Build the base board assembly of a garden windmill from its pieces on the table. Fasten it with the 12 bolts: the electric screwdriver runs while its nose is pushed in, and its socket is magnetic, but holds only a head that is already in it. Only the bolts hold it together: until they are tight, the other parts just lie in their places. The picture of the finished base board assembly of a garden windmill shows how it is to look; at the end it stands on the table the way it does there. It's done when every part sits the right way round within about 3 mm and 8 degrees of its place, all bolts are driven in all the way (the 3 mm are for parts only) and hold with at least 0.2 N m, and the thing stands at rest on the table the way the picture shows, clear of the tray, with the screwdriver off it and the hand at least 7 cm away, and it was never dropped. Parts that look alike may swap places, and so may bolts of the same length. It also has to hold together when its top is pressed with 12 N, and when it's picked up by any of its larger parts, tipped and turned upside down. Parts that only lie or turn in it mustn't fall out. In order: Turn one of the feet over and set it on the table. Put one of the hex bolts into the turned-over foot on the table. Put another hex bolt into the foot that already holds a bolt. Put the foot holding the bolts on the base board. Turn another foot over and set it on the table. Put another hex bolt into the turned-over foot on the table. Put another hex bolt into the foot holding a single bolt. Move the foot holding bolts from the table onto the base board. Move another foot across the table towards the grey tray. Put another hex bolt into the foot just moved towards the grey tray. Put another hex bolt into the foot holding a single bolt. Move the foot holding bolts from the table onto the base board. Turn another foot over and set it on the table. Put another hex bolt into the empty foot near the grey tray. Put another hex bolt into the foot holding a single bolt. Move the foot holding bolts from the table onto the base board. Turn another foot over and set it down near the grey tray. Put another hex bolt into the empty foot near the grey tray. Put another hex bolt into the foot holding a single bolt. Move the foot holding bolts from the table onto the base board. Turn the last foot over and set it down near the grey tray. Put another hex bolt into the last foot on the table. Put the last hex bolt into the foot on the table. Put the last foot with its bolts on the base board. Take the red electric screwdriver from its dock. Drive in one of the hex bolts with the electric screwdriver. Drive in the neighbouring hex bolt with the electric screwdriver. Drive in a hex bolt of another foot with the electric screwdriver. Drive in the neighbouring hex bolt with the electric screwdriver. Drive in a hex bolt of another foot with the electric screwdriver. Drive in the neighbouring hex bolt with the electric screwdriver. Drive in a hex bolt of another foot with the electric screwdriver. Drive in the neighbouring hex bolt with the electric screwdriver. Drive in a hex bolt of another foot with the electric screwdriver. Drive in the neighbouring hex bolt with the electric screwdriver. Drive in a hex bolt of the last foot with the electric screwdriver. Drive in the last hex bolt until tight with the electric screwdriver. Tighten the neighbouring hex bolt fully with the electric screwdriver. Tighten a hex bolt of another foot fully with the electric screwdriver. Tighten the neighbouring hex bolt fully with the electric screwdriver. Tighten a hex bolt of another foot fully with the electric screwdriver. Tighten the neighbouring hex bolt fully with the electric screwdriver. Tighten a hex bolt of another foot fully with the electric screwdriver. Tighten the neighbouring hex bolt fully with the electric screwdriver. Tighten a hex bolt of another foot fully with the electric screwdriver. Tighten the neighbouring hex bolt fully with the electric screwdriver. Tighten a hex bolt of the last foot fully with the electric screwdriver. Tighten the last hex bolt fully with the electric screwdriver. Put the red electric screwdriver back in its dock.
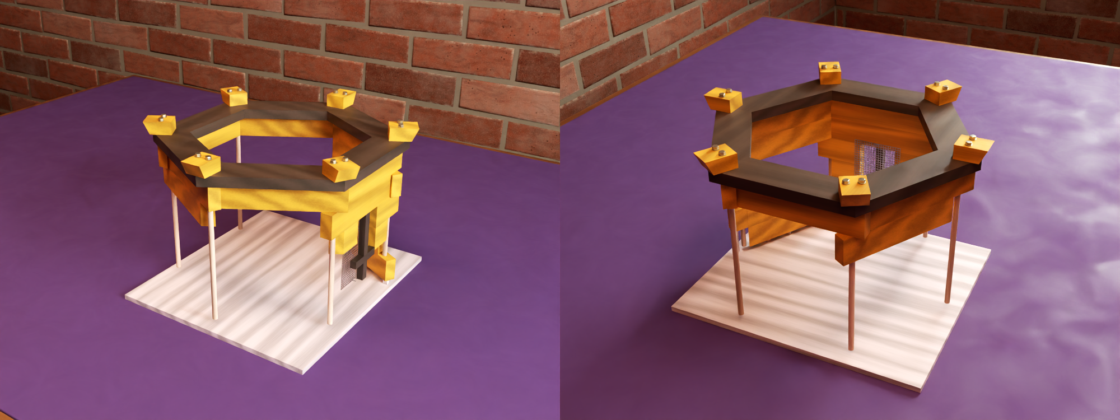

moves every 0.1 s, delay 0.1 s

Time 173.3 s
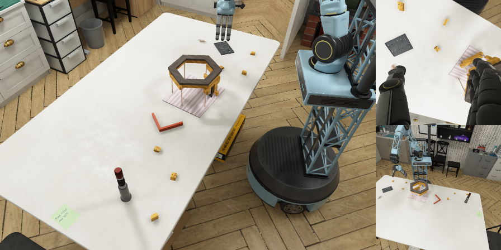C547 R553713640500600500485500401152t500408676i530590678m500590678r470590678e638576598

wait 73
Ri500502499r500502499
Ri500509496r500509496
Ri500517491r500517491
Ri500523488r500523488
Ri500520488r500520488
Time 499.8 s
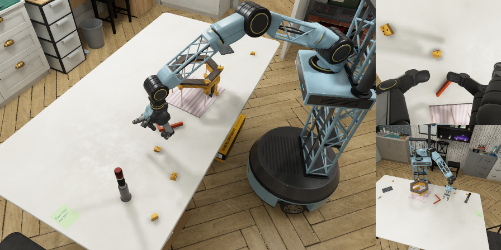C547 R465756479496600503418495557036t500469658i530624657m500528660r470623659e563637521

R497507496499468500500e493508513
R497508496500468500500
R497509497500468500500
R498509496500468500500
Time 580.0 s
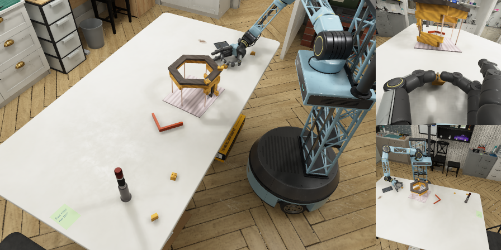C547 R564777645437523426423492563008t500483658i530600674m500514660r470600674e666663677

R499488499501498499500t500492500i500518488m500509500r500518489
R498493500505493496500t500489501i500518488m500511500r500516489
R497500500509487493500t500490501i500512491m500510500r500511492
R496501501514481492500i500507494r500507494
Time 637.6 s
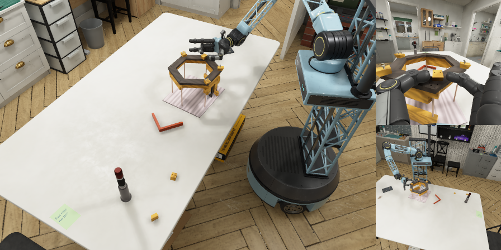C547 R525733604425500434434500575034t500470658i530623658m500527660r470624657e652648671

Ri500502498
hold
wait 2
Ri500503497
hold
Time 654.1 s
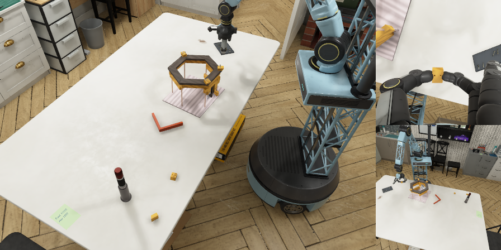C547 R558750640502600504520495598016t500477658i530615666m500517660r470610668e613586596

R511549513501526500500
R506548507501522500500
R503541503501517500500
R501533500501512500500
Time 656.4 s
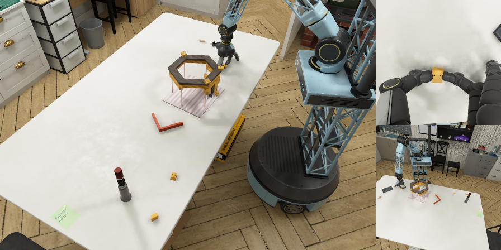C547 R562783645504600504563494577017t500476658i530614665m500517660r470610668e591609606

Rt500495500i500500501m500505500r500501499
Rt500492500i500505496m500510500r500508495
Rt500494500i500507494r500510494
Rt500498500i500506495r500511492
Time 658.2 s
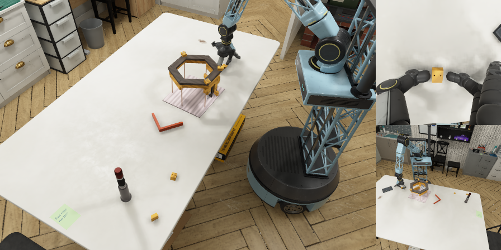C547 R562783645504600504563494577034t500470658i530619662m500528661r470623659e591609606

Ri500503497
Ri500503497
Ri500503497
Ri500503497
Ri500504496
hold
Ri500506495
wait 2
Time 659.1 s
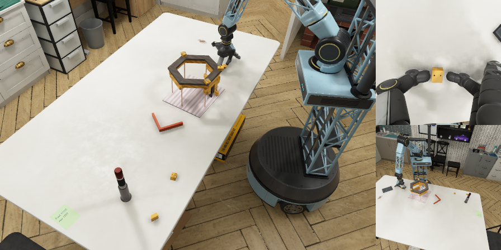C547 R562783645504600504563494577034t500470658i530617664m500528661r470623659e591609606

Ri500505496
Ri500505496
Ri500505496
Ri500504496
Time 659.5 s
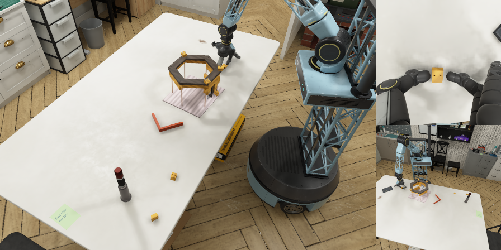C547 R562783645504600504563494577034t500470658i530622660m500528661r470623659e591609606

Ri500503497
hold
hold
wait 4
R500494500
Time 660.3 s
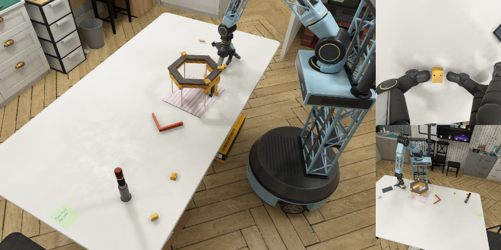C547 R562783645504600504563494577034t500470658i530624657m500528661r470623659e591609606

R500487499t500501500m500498499r500502498e508490498
R501480500500504501500t500505500m500495499
R501476502500509501500t500508501m500491500
R501474506500518500500t500511500m500489500
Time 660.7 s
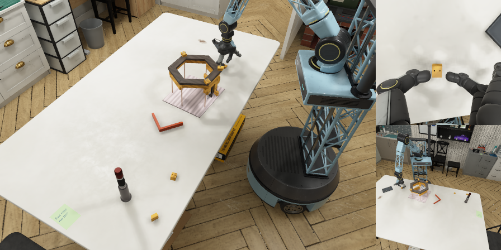C547 R563777645504600504566495575029t500472658i530624657m500525660r470622659e594605605

R502473510500525500500t500499500m500499500r500502498
R503477515500529500500t500500499i500495504m500498499r500499500
R504482520500530500500t500500499i500493506m500499499r500498502
R503488522500531500500i500493506r500498502
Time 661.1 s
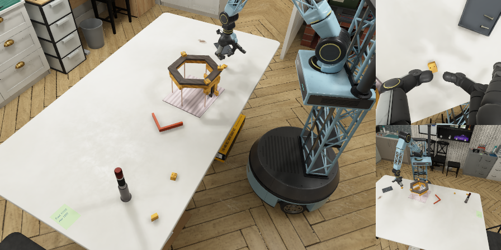C547 R564767650504600502589495546020t500476658i530622659m500519660r470619662e597599600

R504492524500531500500i500493506m500498499r500499501
R504496524500531500500t500502500i500493505m500498500e496507505
R504499522500530500500i500496503m500498500
R504500522500530500500r500499501
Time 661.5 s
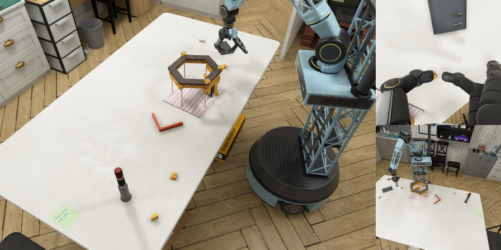C547 R566764661505600500600495496015t500479657i530613666m500517659r470618663e595602601

R504500522500531500500t500502500i500498501m500498500
R505501522500531500500
R504503522501530500500
R504504523501530500500t500502500m500499500
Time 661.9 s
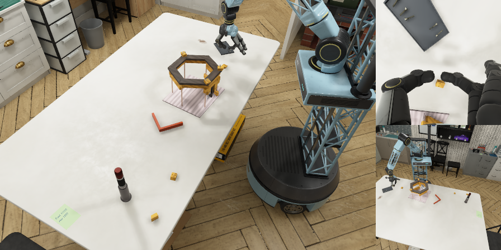C547 R567764669504600498590495458012t500480658i530611667m500515659r470617664e592605602

R505504523500530500500m500499500
R506504524500531501500m500499500
R506504524501531501500t500502499m500498499e494513510
R506506527501530500500m500498500
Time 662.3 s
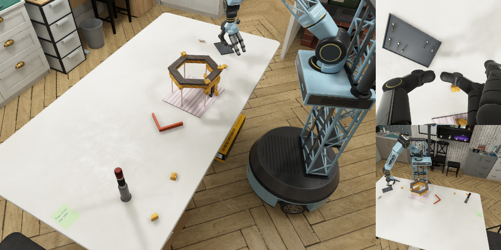C547 R569766679502600496562496422009t500481658i530611668m500514659r470617664e588611605

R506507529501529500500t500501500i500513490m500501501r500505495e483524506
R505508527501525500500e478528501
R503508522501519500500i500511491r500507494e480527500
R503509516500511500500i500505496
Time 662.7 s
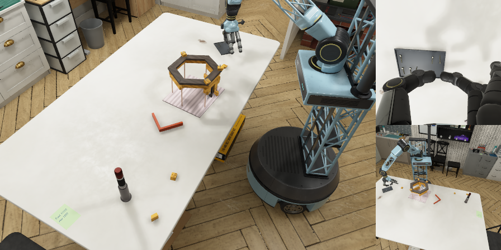C547 R572769691501600496525496403009t500482657i530622659m500514660r470622659e580623608

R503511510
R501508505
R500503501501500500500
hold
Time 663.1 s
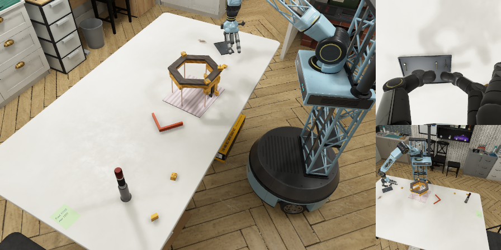C547 R572772694501600496521496402009t500482658i530625657m500514660r470624657e579626610

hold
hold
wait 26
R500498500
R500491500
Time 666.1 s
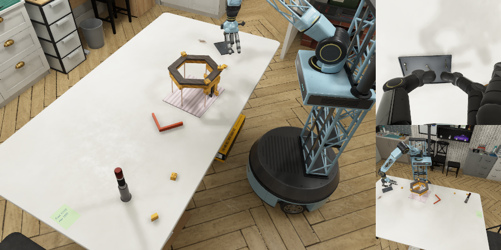C547 R572772694501600497521496402009t500482658i530625657m500514660r470624657e579626610

R500486500500497500500
R501484500500491500500
R500485500500484500500
R499486501500476500500
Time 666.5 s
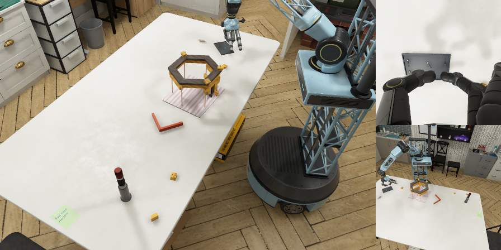C547 R572767694501600497529497405009t500482658i530625657m500514660r470624657e580623609

R498488501500470500500
R498489501500467500500
R498490501500467500500
R497490501500467500500
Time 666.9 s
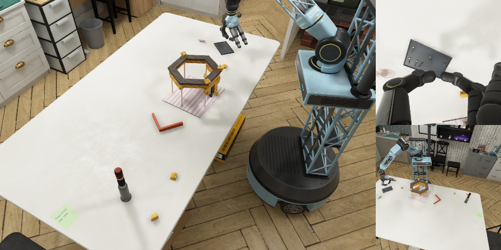C547 R572762694502600498568497426009t500482658i530625657m500514660r470624657e585618609

R497493502500467500500
R495495504500467500500
R494498504500467500500
R494501504500467500500
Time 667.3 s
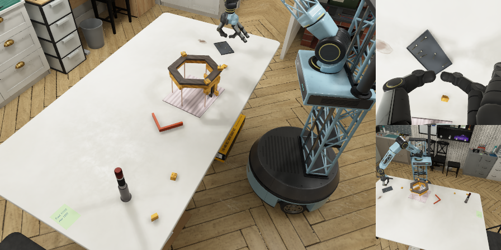C547 R570759696503600499596496473009t500482658i530625657m500514660r470624657e590614612

R494504504500467500500
R495505504500468500500
R495505504500468500500
R496505503500467500500
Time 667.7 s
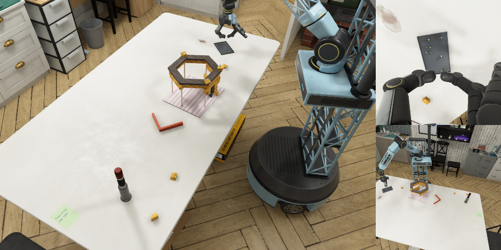C547 R568761697504600501599496515009t500482658i530625657m500514660r470624657e593614616

R496506502500467501500
R496506503500467501500
R496506503500467500500
R496506503500467500500
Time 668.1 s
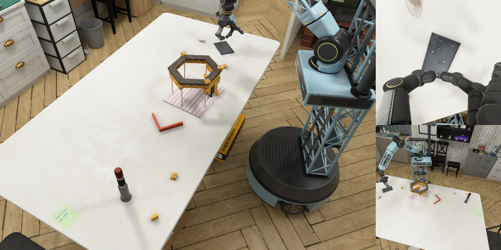C547 R566764698503600502580496560009t500482658i530625657m500514660r470624657e597613621

R497507503500468500500
R497507503500468500500
R496507503500467500500
R496508503500467500500
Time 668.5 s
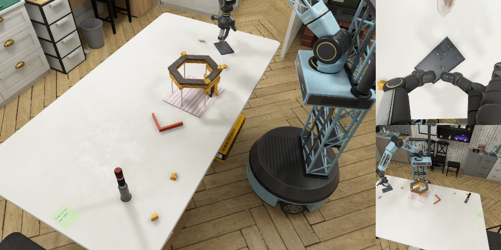C547 R565767700502600503543496590009t500482658i530625657m500514660r470624657e601614626

R496509503500467501500
R496510503500468501500
R496510504500470500500
R496509503500475500500
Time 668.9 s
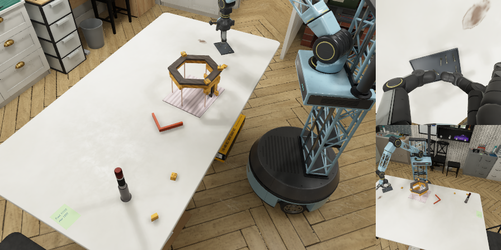C547 R563770701500600504496496600009t500482658i530625657m500514660r470624657e606616632

R497506502500483500500
R499503501500492500500
hold
hold
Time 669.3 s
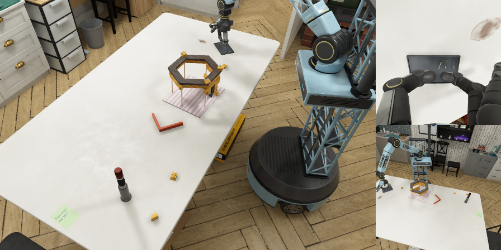C547 R562773702500600504474496597009t500482658i530625657m500514660r470624657e608618636

hold
hold
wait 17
R499502501
R496506501500501500500
